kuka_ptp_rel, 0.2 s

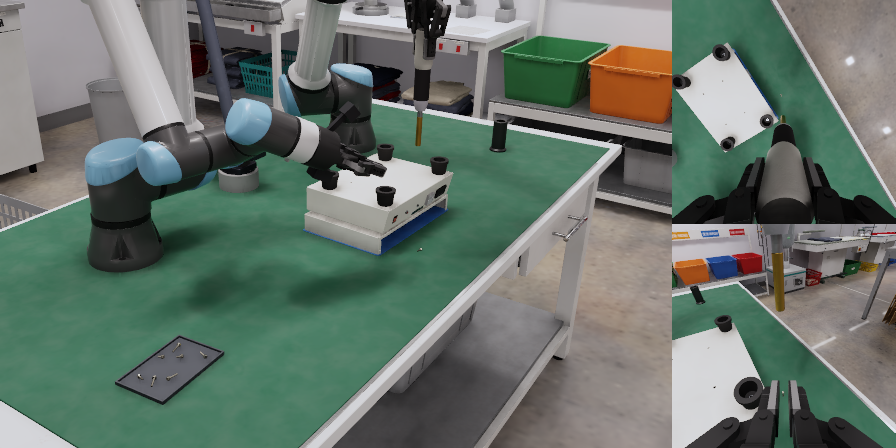R joints -13 -1 147 176 31 -54, 492 -168 209, 44 78 -45, 86 -51 -4, 8. L joints 35 30 38 69 90 91, 542 -80 433, 0 -1 -100, 83 -56 0, 34. Camera 1165 -1284 704, -51 75 -43, 83 56 1

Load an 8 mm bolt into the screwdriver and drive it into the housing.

R: PTP_REL {A1 -5.70, A2 -7.99, A3 -1.00, A4 -22.72, A5 2.48, A6 -10.24}
R: GRIP(9.0)
L: PTP_REL {A1 -0.40, A2 0.08, A3 -0.88, A4 -0.52, A5 0.32, A6 -7.61}
L: GRIP(24.6)
